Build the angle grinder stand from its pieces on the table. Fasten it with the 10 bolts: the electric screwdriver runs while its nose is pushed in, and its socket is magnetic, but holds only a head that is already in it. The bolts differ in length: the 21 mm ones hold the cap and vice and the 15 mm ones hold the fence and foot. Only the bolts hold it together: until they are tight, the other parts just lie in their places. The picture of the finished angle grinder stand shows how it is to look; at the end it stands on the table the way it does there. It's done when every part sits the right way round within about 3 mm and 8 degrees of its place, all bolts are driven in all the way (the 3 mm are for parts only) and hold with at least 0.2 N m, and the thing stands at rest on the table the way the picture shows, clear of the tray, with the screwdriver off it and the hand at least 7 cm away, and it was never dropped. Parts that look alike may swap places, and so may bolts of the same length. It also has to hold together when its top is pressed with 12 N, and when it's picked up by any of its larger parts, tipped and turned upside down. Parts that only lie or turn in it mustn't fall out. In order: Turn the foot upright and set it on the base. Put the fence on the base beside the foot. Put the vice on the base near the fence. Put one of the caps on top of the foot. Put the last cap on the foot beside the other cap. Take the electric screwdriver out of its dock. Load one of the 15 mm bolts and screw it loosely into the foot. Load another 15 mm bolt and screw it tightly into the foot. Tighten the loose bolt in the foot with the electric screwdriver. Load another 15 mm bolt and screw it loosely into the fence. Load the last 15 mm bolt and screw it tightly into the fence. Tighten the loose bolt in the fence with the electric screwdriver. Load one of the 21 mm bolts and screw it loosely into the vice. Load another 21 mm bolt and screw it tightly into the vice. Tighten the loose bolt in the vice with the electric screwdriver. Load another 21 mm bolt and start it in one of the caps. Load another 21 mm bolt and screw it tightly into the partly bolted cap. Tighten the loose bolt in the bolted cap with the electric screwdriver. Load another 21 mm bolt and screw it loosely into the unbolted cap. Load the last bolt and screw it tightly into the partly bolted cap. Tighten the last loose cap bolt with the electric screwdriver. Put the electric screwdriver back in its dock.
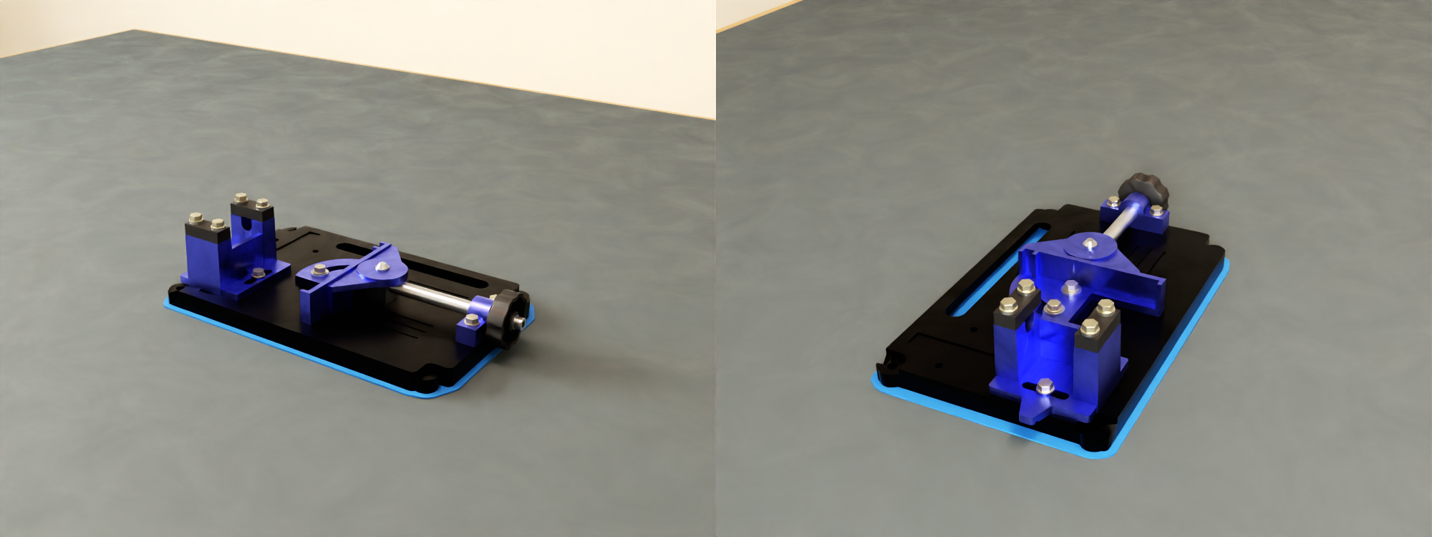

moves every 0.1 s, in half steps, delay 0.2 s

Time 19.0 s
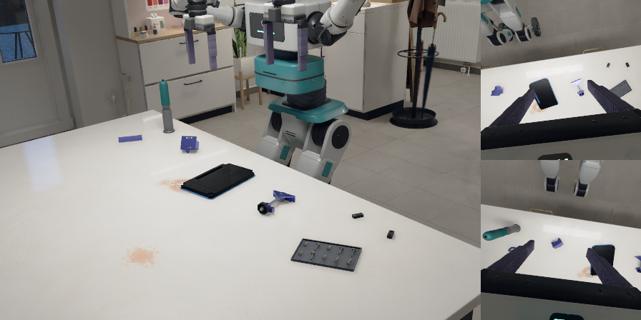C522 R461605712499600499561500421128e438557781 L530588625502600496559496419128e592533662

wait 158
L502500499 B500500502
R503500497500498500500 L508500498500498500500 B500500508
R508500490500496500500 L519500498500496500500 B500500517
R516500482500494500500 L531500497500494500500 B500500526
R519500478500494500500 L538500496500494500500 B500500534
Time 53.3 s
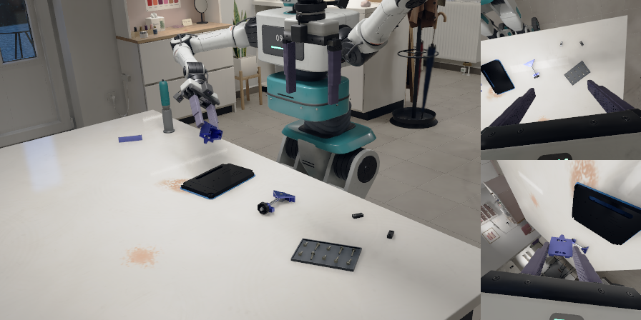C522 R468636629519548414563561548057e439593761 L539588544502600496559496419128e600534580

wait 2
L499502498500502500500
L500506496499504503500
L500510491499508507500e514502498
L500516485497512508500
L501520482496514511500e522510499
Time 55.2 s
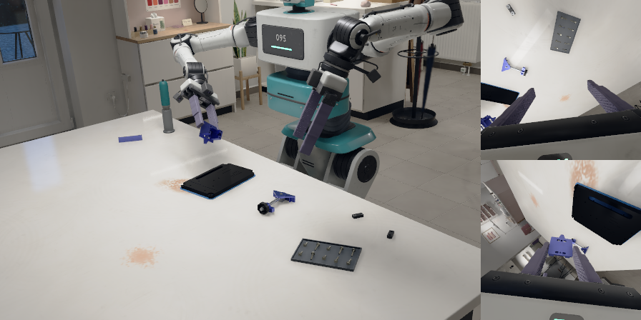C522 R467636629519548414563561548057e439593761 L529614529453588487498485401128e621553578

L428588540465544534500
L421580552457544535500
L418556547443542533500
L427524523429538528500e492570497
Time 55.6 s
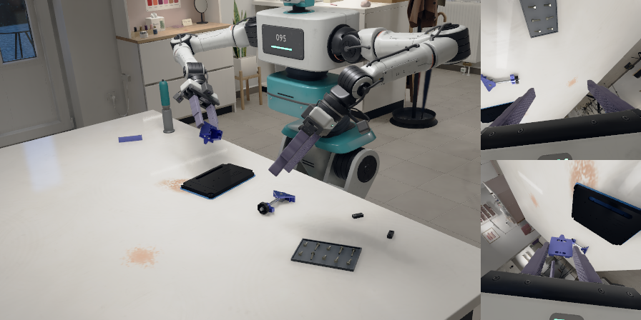C522 R467636629519548415563561548057e439593761 L515633534429570488472457414128e626572576

L443494500425532519500
L454472486425526515500
L460466490427524514500e490524498
L458456500427526514500
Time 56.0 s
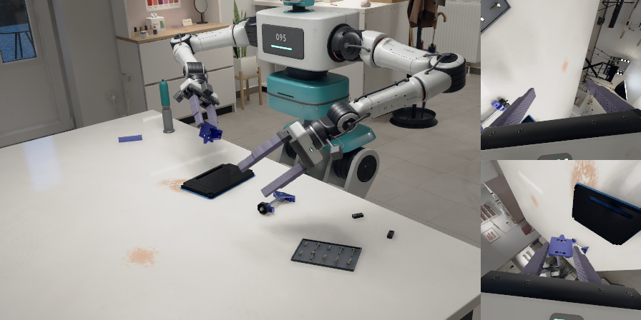C522 R467636629519548415563561548057e439593761 L498637539413546483465417456128e625588575

L456452514425528515500e487522495
L456452529427528514500
L456452542428530516500
R500498500 L458454557429532517500e482520495
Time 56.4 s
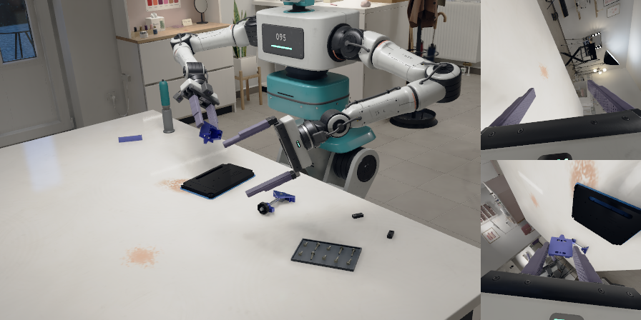C522 R467636629519548415563561548057e439593761 L488627541405526481472405515128e622594574

L462458570431532517500
L468466583432534514500
L473470590432534516500
L477482594435534517500
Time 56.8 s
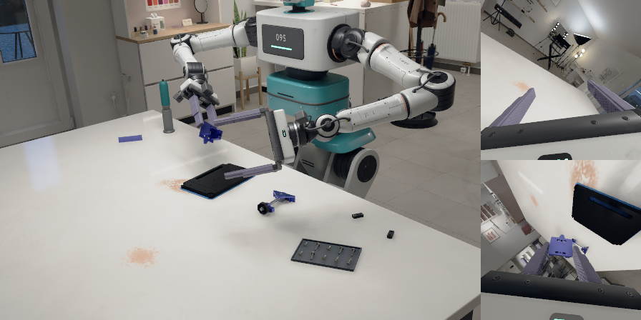C522 R467636629519548415563561548057e439593761 L479617554400507496492426567128e618599574

L483492596437536516500e479520497
L489498595440536514500
L495506595442534513500
L500514590444532513500
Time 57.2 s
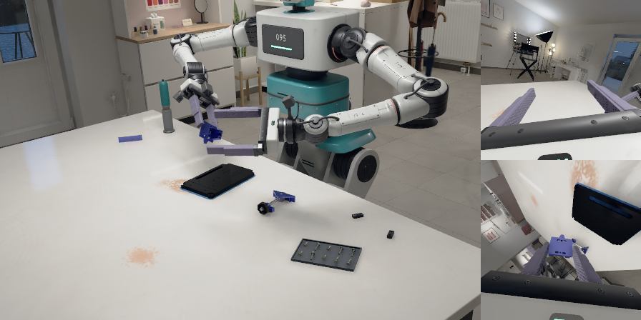C522 R467636629519548414563561548057e439593761 L474612576402499521520469593128e613602573

L504520584448532511500
L507524578452530511500e481512498
L510528570456530509500
L512532560459528508500
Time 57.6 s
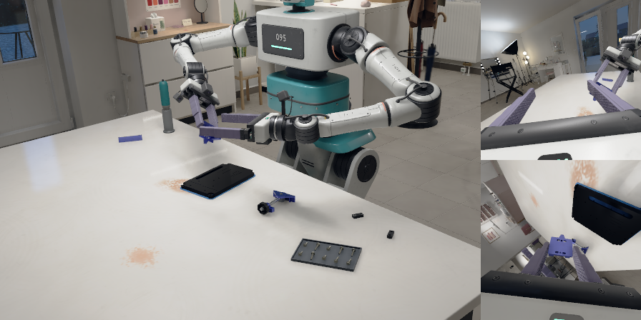C522 R467636629519548415563561548057e439593761 L475616597410504544544512589128e609604571

L513532551464524508500
L512530545467522509500
L513528538470520507500
L512526530476516505500
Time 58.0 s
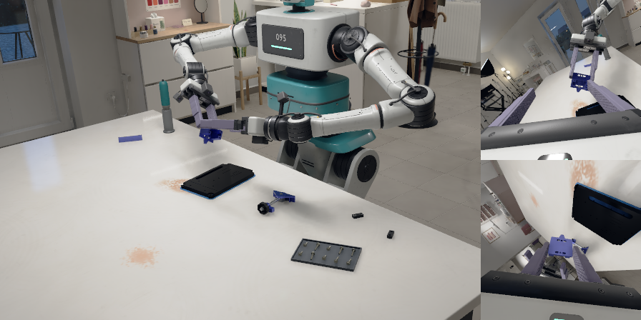C522 R467636629519548415563561548057e439593761 L477623611420514559558541570128e605606571

L509522524479514503500e491506500
L506518517483512501500
L506516513487508501500
L503510507492506502500
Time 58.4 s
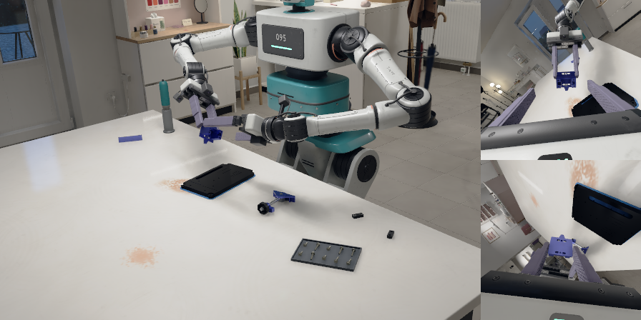C522 R467636629519548415563561548057e439593761 L480629618427523565564556552128e603607570

L502504504
hold
hold
hold
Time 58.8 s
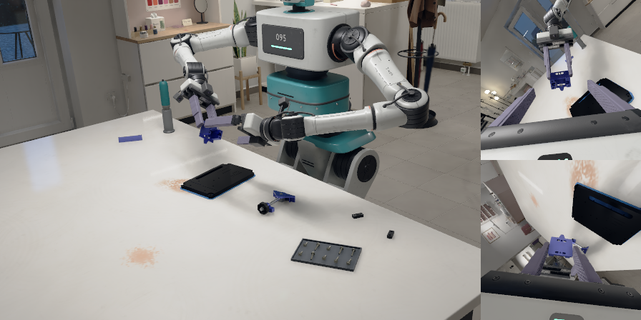C522 R467636629519548414563561548057e439593761 L481632620430526567566560545128e602607570

hold
L500500500500500500460
L503500501498500501460
L503498501498500501460
hold
L500500500500500500471
hold
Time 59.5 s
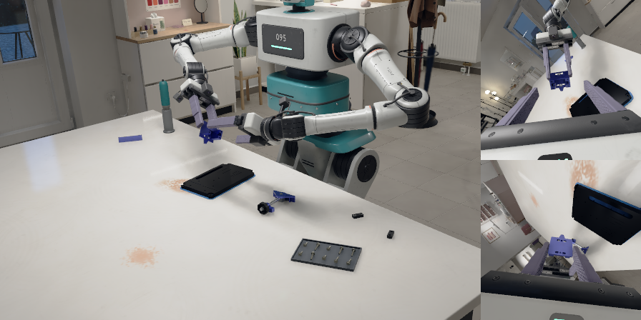C522 R467636629519548414563561548057e439593761 L481632620430527567566561545101e602607570

hold
hold
hold
hold
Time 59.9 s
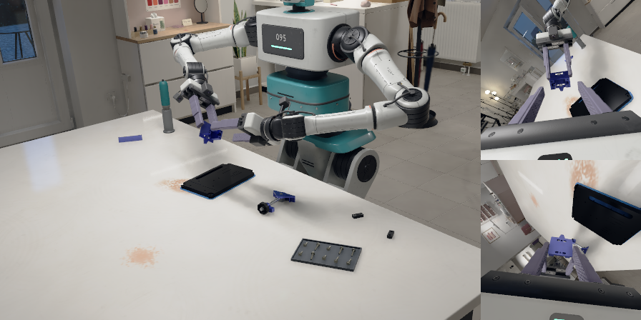C522 R467636629519548414563561548057e439593761 L481632620430527567566561545083e602607570

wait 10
L494502505
L484504514499498498500
L476504520
L472506524
L472508524
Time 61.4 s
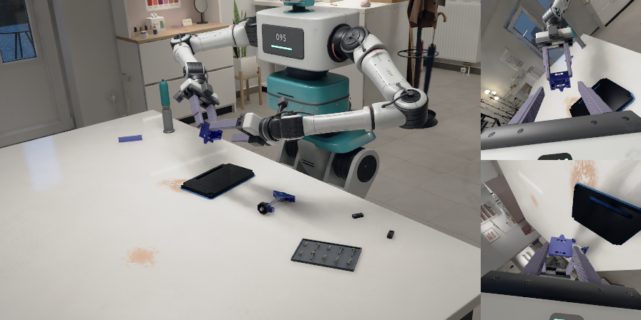C522 R467636629519548415563561548057e439593761 L480632621430527566566560545083e601607570

L475508522
L478508519
L482506517
L488504512
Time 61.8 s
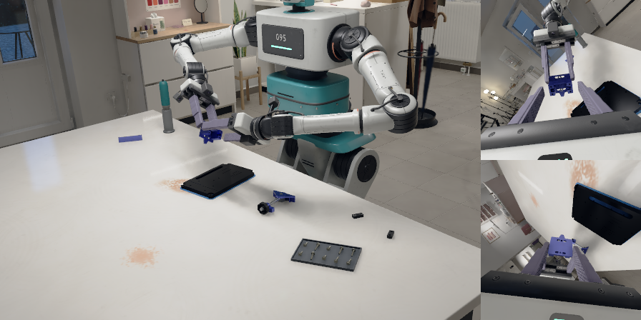C522 R467636629519548415563561548057e439593761 L474634626430527566566560545083e594610570

hold
hold
L501500497498500501460
L500500500498500501460
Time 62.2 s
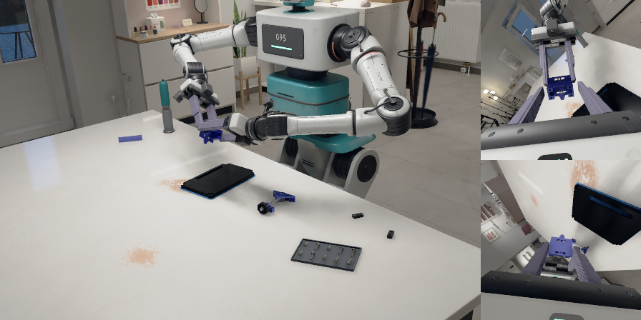C522 R467636629519548415563561548057e439593761 L471635629430527566566560545083e591611570

L500498500500500500460
hold
L500500500500500500460
L500500500500500500460
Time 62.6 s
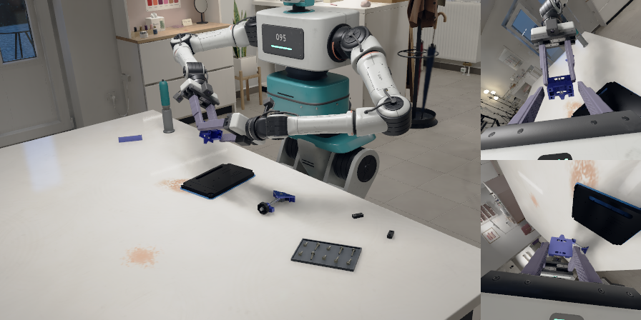C522 R467636629519548415563561548057e439593761 L471635629430527566566561545077e591611570

L500500500500500500490
L500500500500500500490
L500500500500500500490
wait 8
R500500500500500500515
hold
hold
hold
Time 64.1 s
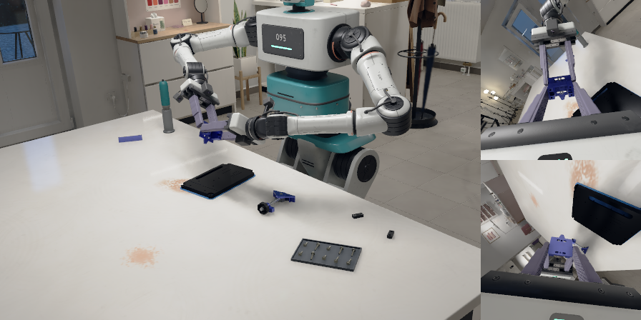C522 R467636629519548415563561548057e439593761 L471634629430527566566561545057e591611570

R499498503
R498492514
R494484529
R490476544
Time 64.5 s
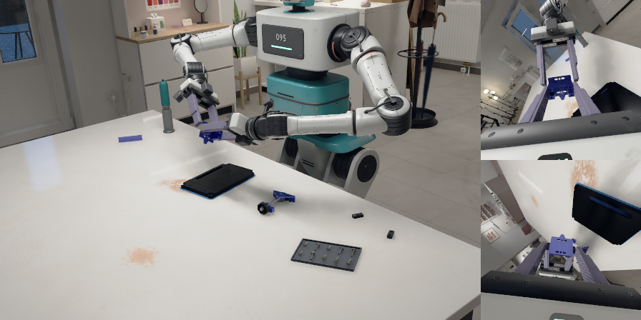C522 R467635629519548415563561548072e439593761 L471635629430528566566560545057e591611570

R482474557504500500500 L500500500497500499500
R466484571518500505500 L498506496492500497500
R454500581532500507500 L497512495483502497500
R445512587541498508500 L497518493474506492500
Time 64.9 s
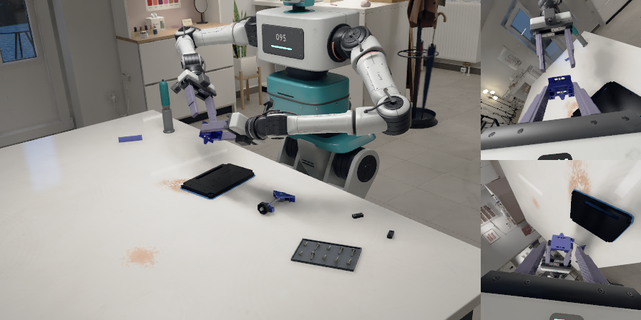C522 R464631640518551416563560550072e442588771 L471635629430529565566561544057e591611570

R440518589546498509500e508470516 L495522489466508489500
R436518591549500510500 L493528485459510488500
R433518593551500510500 L493532481454514486500
R433516593551500510500 L493532479452516482500
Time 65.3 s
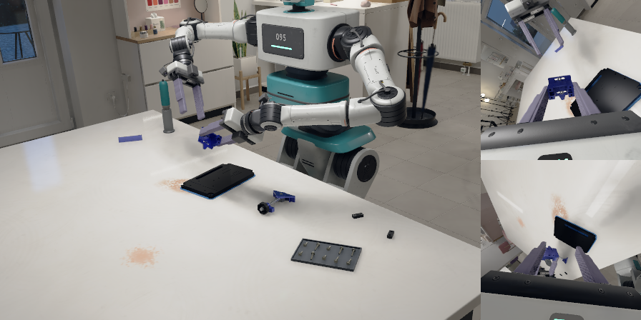C522 R452633660515575435558546567072e446581779 L470639627435547561572564527057e587604567

R433514593549500510500 L494532478451518481500
R434512592547500511500 L496532478453520480500
R437510588547500511500e487482477 L496530478456522481500
R443508577543502511500 L494530478457524478500
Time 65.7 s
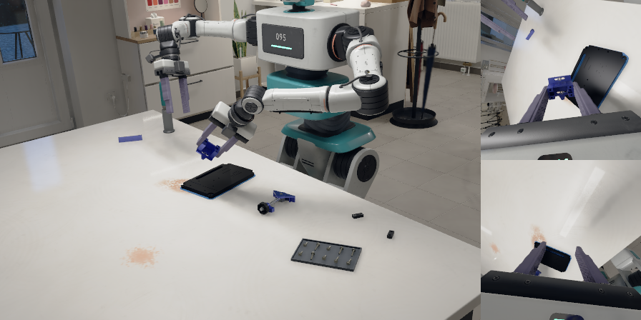C522 R437637680509594466556524579072e445578778 L469647622451574546581558494057e575595565

R454506563535502508500 L496528478459526477500
R465506549527500505500 L496528478460528476500
R476504533518500505500 L496526478460528475500
R488502517511500504500 L499524478463528473500
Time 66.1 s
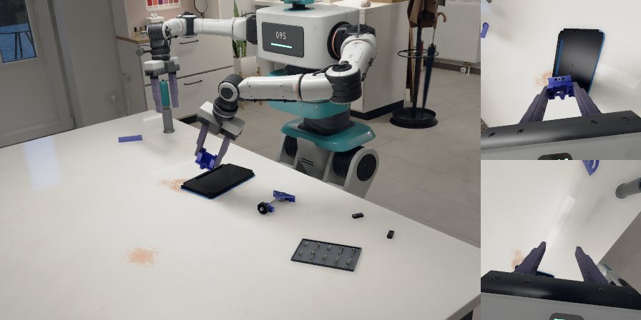C522 R426638697503600493555505583072e443575774 L468654617472592527585537462057e559588568

L499520478469526475500
L498518481474524477500
L498516486480520481500
L500520491488512488500
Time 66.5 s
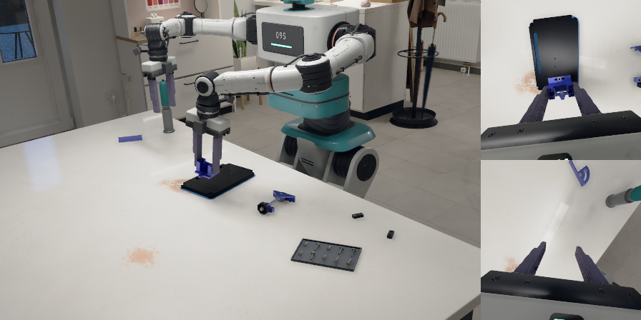C522 R424638700501600499555500584072e442575772 L468658611494600505579508439057e541583575

L500522496493506494500
hold
L500504500
hold
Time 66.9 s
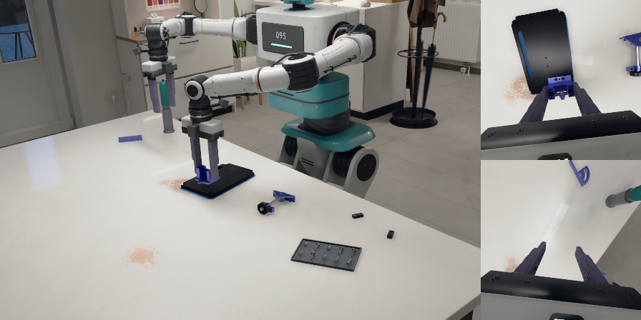C522 R424638700501600499555500584072e442575772 L468663609503600497574495432057e534583581

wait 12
L500500500
L499504503
L499506503500498500500
L501508502
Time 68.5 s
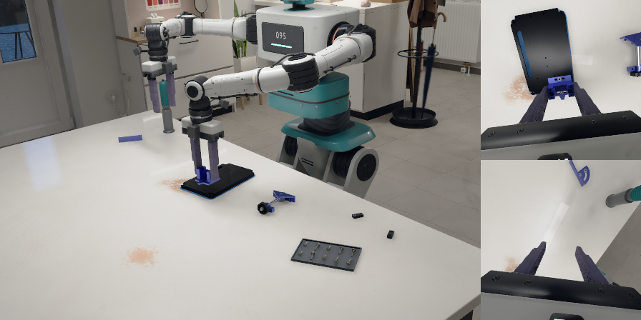C522 R424638700501600499555500584072e442575772 L468663609503600497574496433057e534583581

L502508504498500501500
L502508504498500501500
L501506502
L500508500
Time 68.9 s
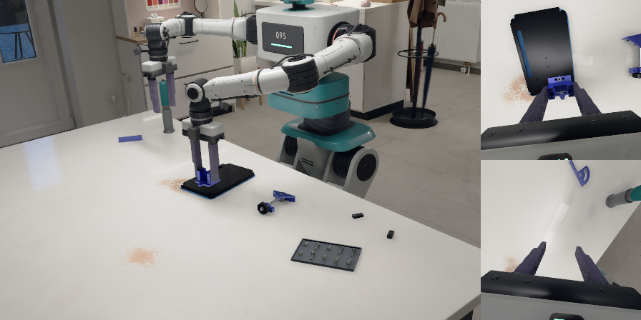C522 R424638700501600499555500584072e442575772 L468664610503600496574496433057e533584582

L500508500
L501508502
L500508500
L500510500
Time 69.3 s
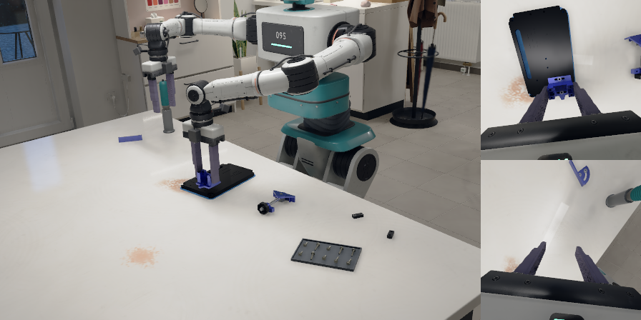C522 R424638700501600499555500584072e442575772 L468666610502600496574496433057e533585582

L500510500
L500508500
L500506500
L500508500
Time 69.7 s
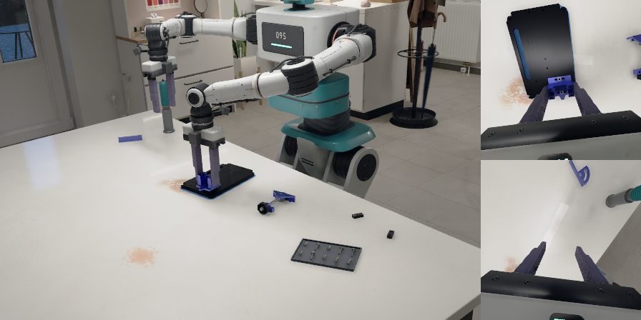C522 R424638700501600499555500584072e442575772 L468668610503600496574495433057e533586582

L500508500
L500508500
L500506500
L500500500
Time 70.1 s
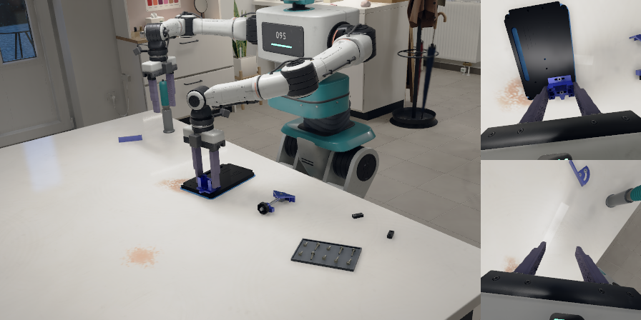C522 R424638700501600499555500584072e442575772 L468670610502600496574496433057e533587582

hold
hold
hold
hold
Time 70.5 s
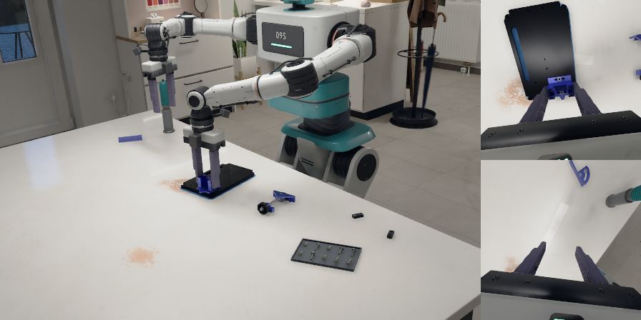C522 R424638700501600499555500584072e442575772 L468670610502600496574496433057e533587582

hold
hold
hold
hold
hold
hold
hold
hold
hold
hold
hold
L501500497
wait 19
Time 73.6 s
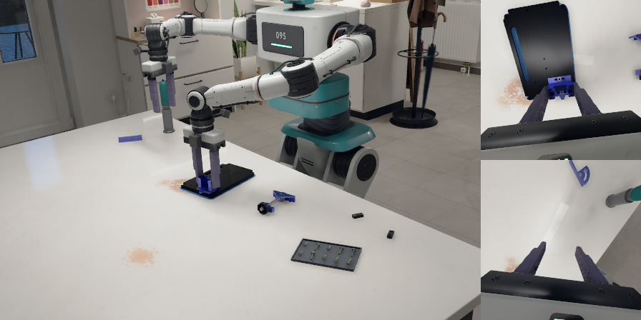C522 R424638700501600499555500584072e442575772 L468670610502600496574495433057e533587582

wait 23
R500500500500500500497 L500500500500500500515
R490506507500496500507
R479512516500490500490
R469522528500484500494 L500486500
R459528535500478500485 L501468502
R448534544500472500500 L501450502
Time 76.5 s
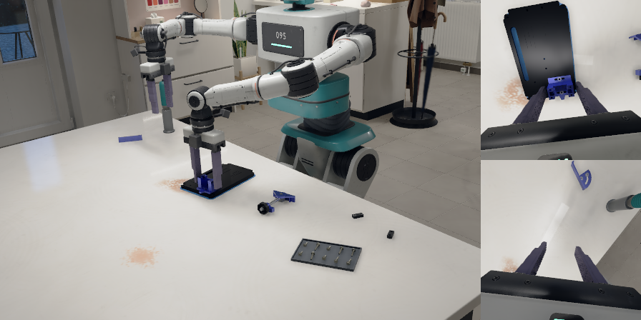C522 R421640702501600499551500586067e443575773 L468670610503600496574495433072e533587582

R439540550500468500483 L504438498
R435544554500466500500 L519434484
R435544554499466503480 L538436472
R435542554499466503500 L558450458
